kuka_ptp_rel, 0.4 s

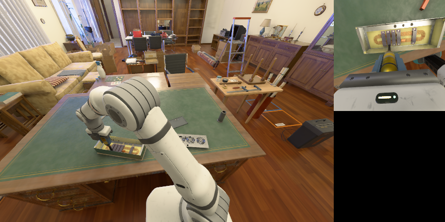R joints -52 32 94 -1 54 -112, 413 445 149, 1 1 -100, -29 -96 -1, 32. Torso joints 430. Base. Camera 7 140 709, 74 -9 -66, -12 -99 0

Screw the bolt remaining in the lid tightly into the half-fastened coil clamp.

PTP_REL {A1 -0.04, A2 -0.06, A3 0.29, A4 0.00, A5 -0.23, A6 0.04}
GRIP(0.0)
